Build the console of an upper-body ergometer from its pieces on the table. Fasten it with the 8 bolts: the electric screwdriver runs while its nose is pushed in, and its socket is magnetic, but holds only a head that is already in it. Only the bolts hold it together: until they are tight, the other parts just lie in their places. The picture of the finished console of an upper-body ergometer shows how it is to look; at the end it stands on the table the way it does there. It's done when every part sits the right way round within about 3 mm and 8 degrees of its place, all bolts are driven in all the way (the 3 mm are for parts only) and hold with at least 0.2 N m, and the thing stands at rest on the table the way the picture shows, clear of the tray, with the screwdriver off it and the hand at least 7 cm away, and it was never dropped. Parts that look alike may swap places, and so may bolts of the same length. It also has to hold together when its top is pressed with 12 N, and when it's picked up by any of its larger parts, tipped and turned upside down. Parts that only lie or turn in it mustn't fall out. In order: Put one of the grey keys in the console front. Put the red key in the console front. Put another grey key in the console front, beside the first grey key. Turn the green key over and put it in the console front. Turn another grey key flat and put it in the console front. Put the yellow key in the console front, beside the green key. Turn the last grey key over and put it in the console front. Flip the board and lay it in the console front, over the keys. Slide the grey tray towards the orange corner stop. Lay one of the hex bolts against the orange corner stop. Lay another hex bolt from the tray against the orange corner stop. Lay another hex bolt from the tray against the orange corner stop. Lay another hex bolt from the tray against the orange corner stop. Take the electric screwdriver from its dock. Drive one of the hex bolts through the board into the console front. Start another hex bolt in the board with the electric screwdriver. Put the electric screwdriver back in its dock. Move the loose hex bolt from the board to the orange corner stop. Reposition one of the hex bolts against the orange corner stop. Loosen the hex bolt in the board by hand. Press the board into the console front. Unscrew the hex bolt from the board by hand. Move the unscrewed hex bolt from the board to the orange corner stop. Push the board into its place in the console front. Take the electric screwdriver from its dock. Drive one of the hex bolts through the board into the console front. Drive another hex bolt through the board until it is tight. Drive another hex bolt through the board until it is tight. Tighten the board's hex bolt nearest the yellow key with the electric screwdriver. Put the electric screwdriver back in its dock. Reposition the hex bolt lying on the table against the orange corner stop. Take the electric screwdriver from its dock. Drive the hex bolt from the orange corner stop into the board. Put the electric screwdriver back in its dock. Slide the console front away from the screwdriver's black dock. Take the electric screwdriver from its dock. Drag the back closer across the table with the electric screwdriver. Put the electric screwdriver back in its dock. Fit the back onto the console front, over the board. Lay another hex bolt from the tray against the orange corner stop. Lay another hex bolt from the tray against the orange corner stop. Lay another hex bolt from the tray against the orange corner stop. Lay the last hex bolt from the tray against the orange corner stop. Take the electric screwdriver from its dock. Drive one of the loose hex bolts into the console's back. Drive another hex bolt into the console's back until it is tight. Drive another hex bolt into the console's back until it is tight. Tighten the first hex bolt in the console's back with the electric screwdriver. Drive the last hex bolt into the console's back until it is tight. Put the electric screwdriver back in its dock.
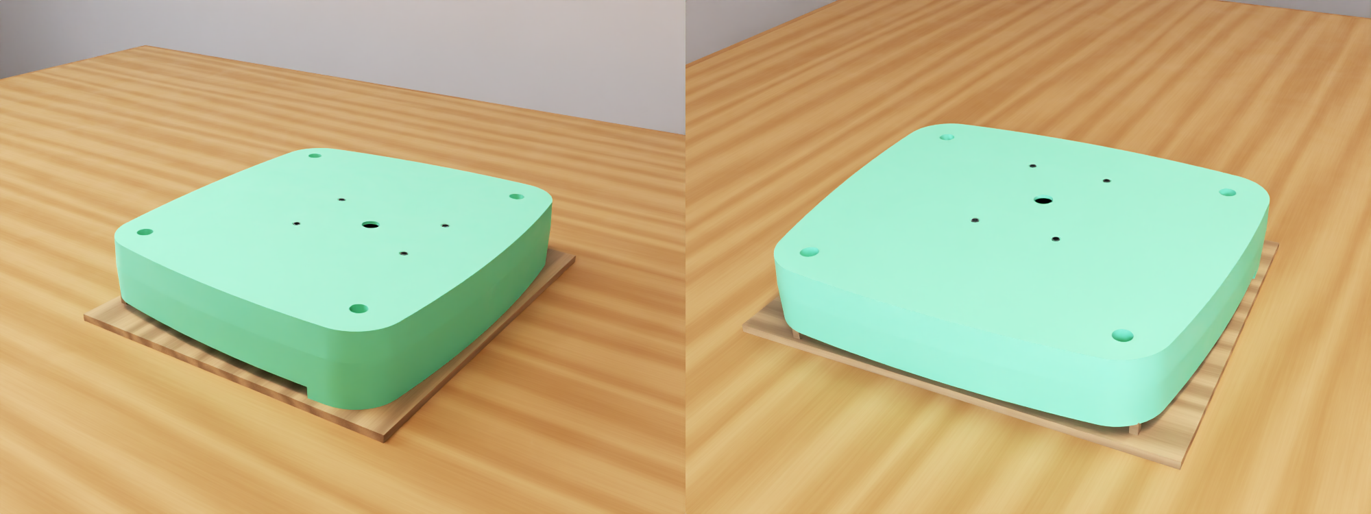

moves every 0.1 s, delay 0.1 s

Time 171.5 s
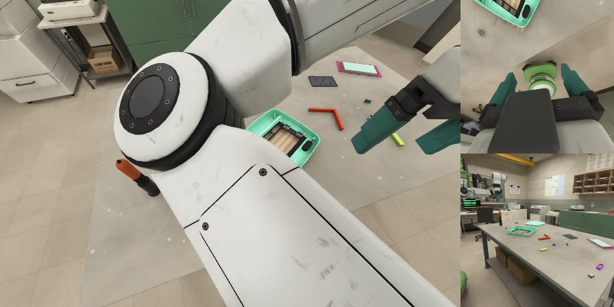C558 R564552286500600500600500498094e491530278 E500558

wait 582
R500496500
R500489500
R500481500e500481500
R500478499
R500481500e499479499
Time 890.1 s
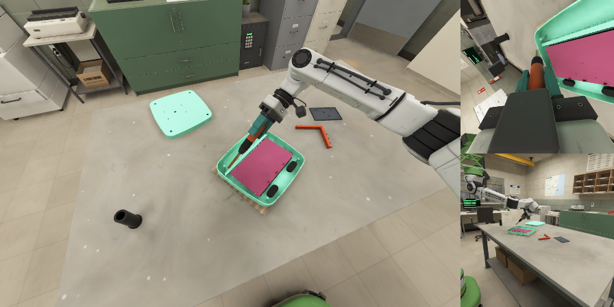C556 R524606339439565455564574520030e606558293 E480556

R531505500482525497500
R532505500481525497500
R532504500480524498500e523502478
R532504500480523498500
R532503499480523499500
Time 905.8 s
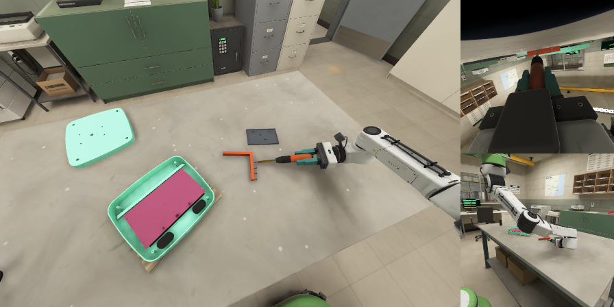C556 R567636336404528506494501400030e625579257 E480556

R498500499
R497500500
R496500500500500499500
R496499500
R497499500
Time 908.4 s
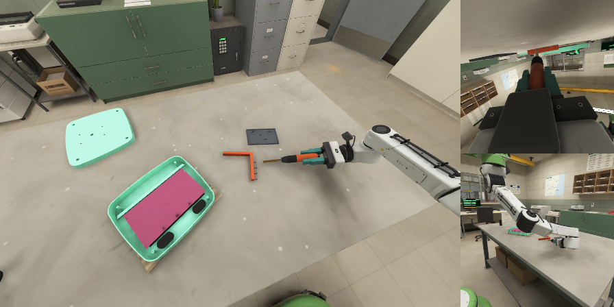C556 R572634335405529506494501400030e626577256 E480556

hold
hold
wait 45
R498499499496502501500
R494500497491505502500
R490500496488507502500
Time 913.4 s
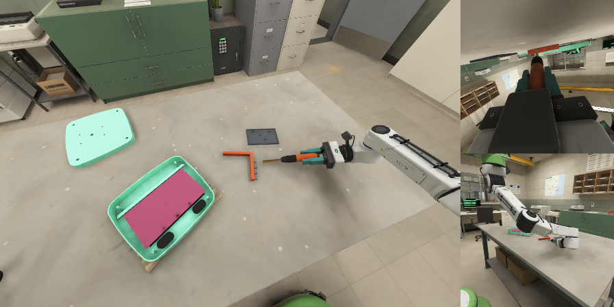C556 R571634335404529507491495401030e626577255 E480556

R487501495486508502500e506496493
R489501496487507502500
R492501496489506502500
R495499498493504501500
R498499499
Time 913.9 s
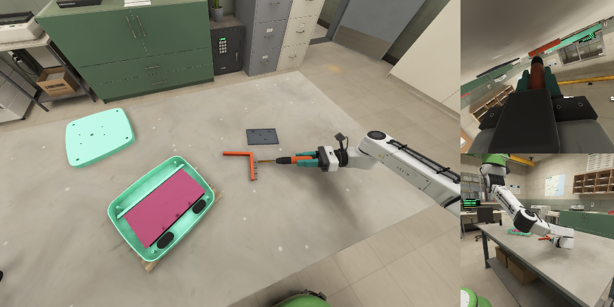C556 R566635333405529512480474405030e629576252 E480556

hold
hold
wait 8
R500500499
R500501499
R500502499
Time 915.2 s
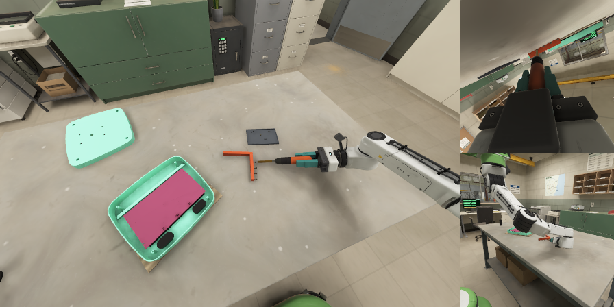C556 R566636333405529512480474406030e629576252 E480556

R500502499
hold
R500501499
R500499500
hold
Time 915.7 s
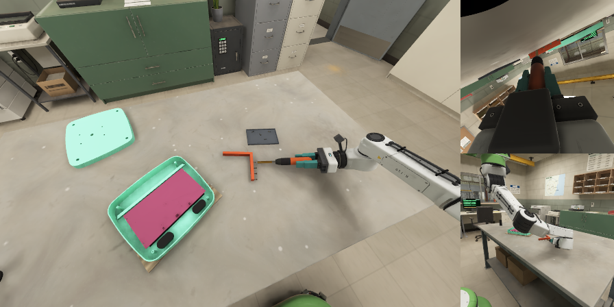C556 R566636333405528513480474406030e628577251 E480556

hold
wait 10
R499500500
R498500500
hold
R498500500
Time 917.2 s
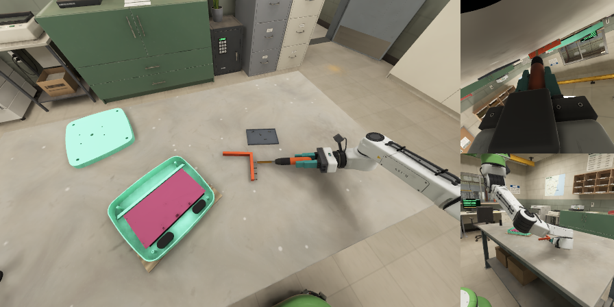C556 R566636333405528512480474406030e628577252 E480556

R497500500
R496500500
R496500500
R497499500
R497499500
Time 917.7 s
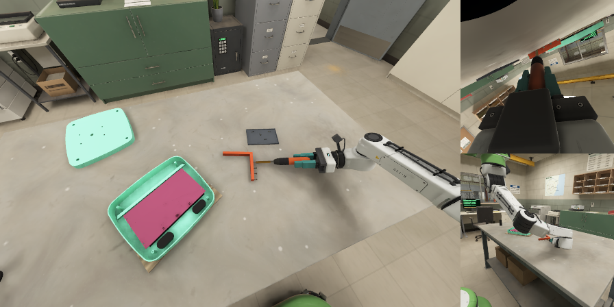C556 R565636333405528512480474406030e628577252 E480556

R497500500
hold
R498500500
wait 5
R502498499
R506497499
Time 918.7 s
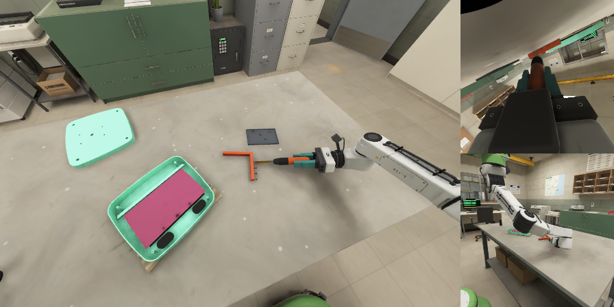C556 R564636333405528512480474406030e628577252 E480556

R512496499
R516495499
R516495499
R513496499
R508497499
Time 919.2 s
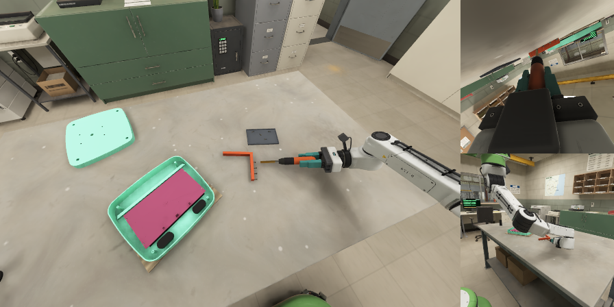C556 R571635332405529512480474406030e630575250 E480556

hold
R500499500
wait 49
R500499500499500501500
R497499500495501502500
R493500500489503502500
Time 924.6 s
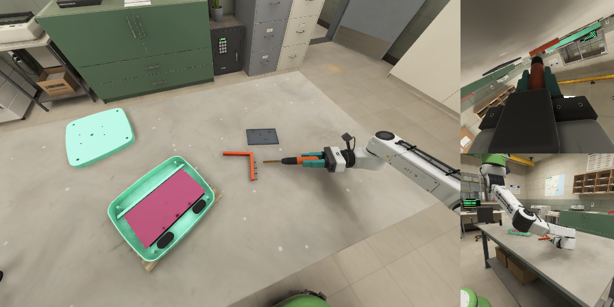C556 R572634332405529512480474406030e630575251 E480556

R490500501485505502500e499500501
R489500501482506503500e498503500
R490500501484505503500
R492501500488504502500
R496499500494502501500
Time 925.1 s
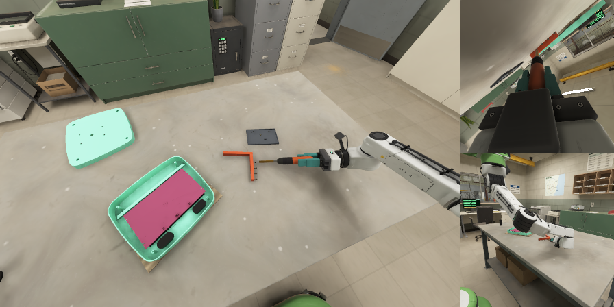C556 R567635333405528512474448419030e629575252 E480556

hold
R500499499
hold
hold
R500499500
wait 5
R500500500
R500501500
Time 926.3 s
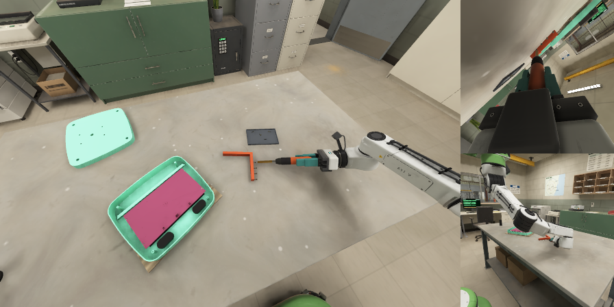C556 R566635333405528513473445421030e629575252 E480556

R500502500
R500502500
R500502500
R500502500
R500499500
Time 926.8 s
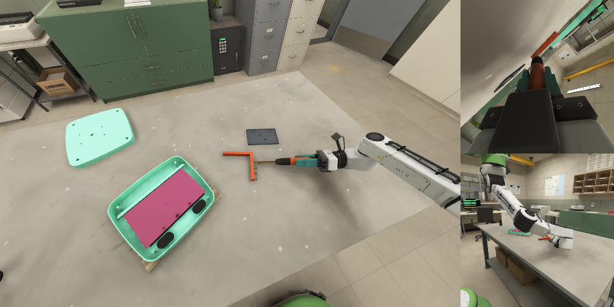C556 R566637333405528512474445421030e629576252 E480556

hold
hold
hold
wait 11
R499500500
R498501500
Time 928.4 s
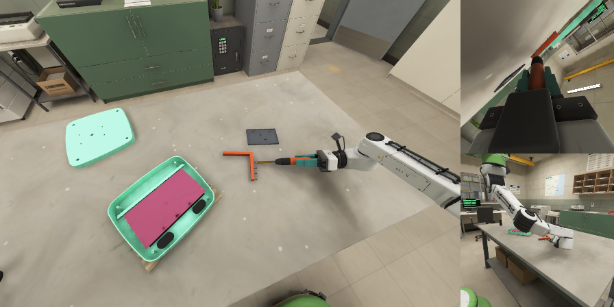C556 R566636333405528513473445421030e629576252 E480556

R497500499
R497500499
R497499500
R497500500
R497500500
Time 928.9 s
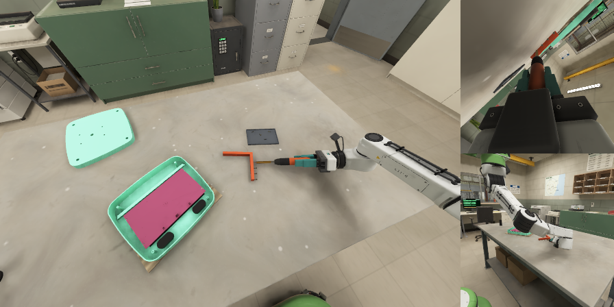C556 R565637333405528513473445421030e628576252 E480556

R497500500
R497500500
R497500500
hold
hold
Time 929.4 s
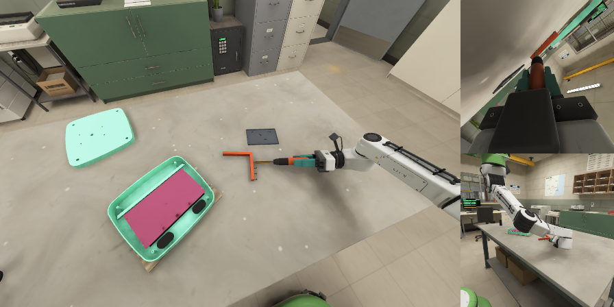C556 R564637333405528513474445421030e628577252 E480556

hold
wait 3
R501499500
R505498499
R511496499
R516495499
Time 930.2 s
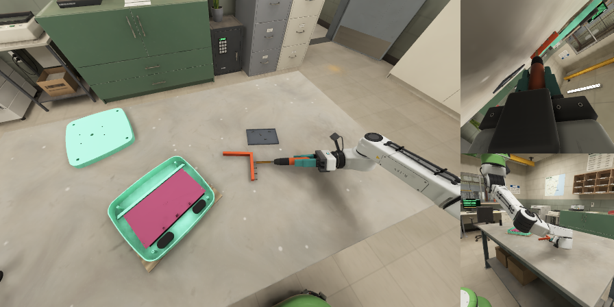C556 R566636332405529512473445421030e629576252 E480556

R516495498
R515495498
R510496499
R504497499
hold
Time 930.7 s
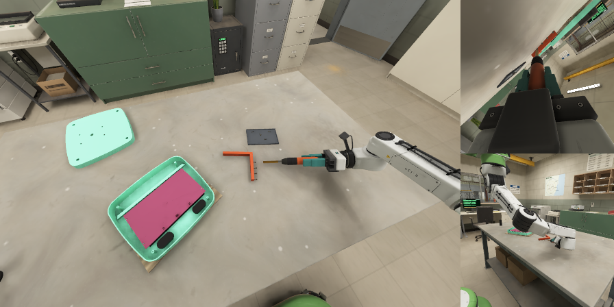C556 R572635332405528513473445421030e630575251 E480556

hold
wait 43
R499499501502499500500
R498499502508497500500
R496500502515495499500
R494500503521492499500
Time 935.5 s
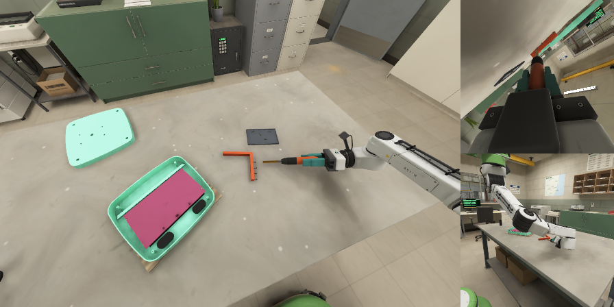C556 R571635332405528512476455414030e629576251 E480556

R493500504525491498500e493508504
R493501504526490498500
R493500503526491498500
R493500503525491498500
R494499503522492498500
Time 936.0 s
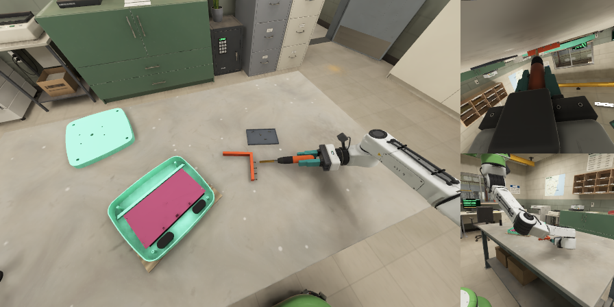C556 R568635334404528508491499400030e625581252 E480556

R495499502516494499500
R497499501510496500500
hold
hold
hold
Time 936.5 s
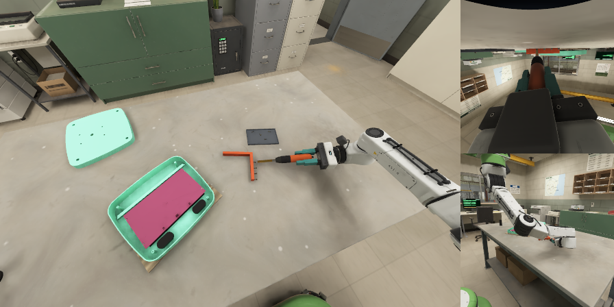C556 R567635335404528507497515401030e623583253 E480556

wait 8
R500500500
R500502500
R500502500
R500502500
R500502500
R500502499
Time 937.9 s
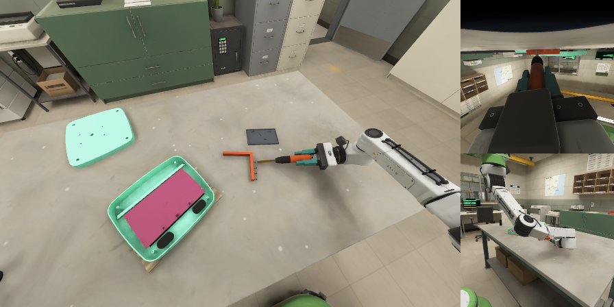C556 R567636335404528507497515401030e623583253 E480556

R500499500
hold
hold
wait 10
R500499499500500500500
R499500499
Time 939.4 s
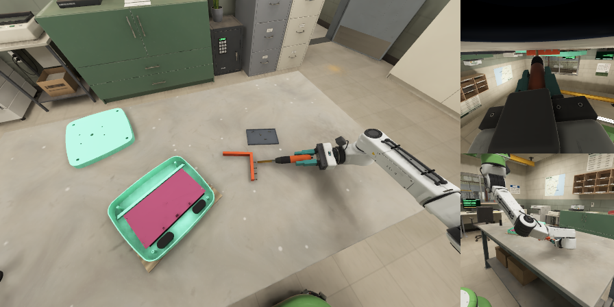C556 R567637335404528507497515401030e623583253 E480556

R498500499
R497500499
R497499499
R497500500
R497499500
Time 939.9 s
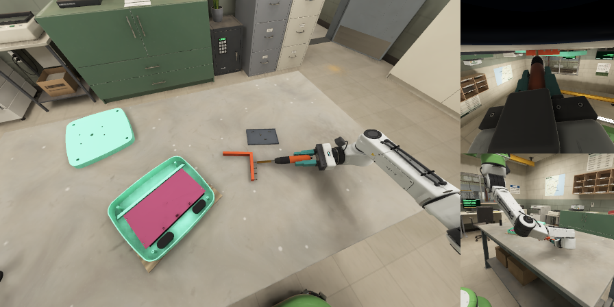C556 R566637335404528507497515401030e623584253 E480556

R496499500
R497499500
R497499501
R497499501
hold
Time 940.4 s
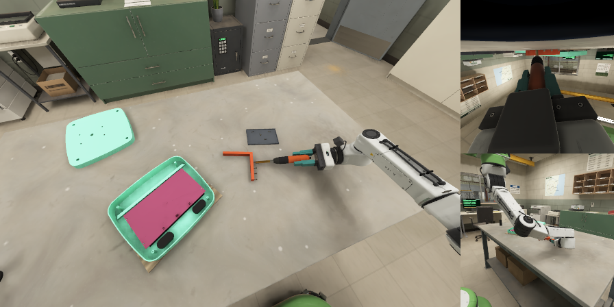C556 R564636335404528507497515401030e623584253 E480556

hold
hold
hold
hold
hold
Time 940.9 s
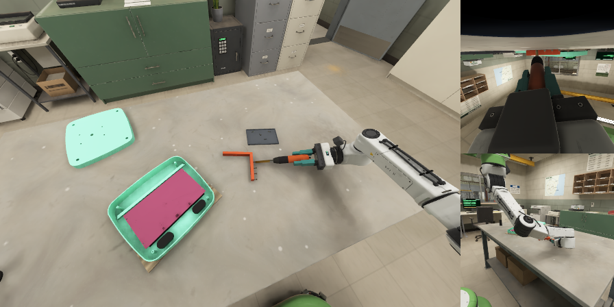C556 R564636335404529507497515401030e622584253 E480556

R499499499
R503498499
R508497499
R515495500
R517494500
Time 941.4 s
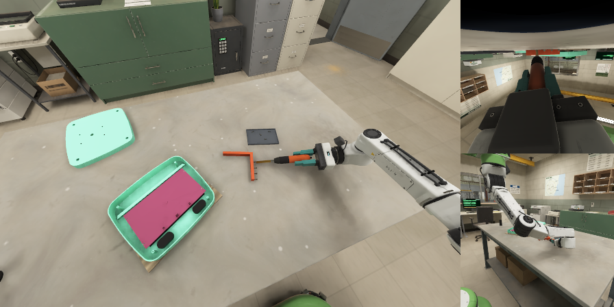C556 R566636335404529507497515401030e623583253 E480556

R515494499
R510496499
R505497499
hold
hold
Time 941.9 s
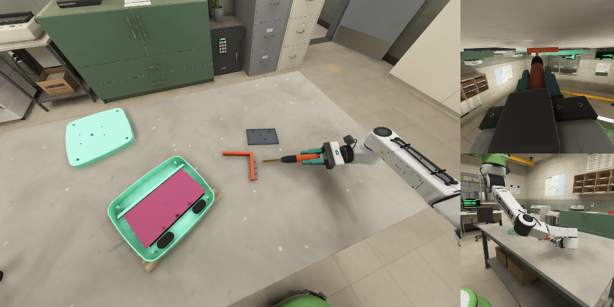C556 R572634335404529507497515401030e624582252 E480556

hold
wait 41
R499500501503498501500
R496500504507495501500
R493500506511493500500
R492500507514491500500
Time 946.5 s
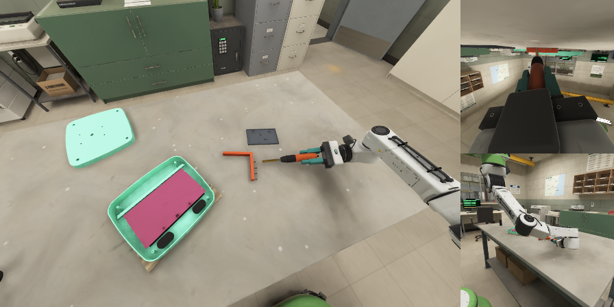C556 R571634336404528504502521402030e623582254 E480556

R493501508515491500500
R492501508516490501500
R493501507514491501500e491497518
R493500506511493500500
R496499504507496500500
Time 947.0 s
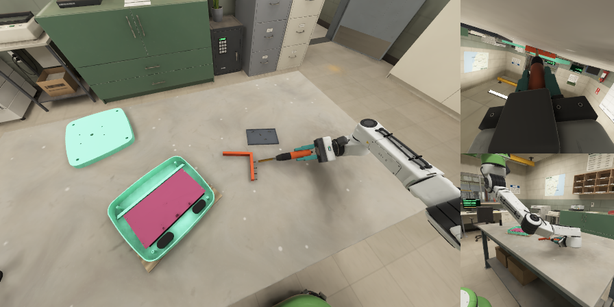C556 R567635340404528496517546413030e618583264 E480556

hold
R500499500501499501500
hold
hold
hold
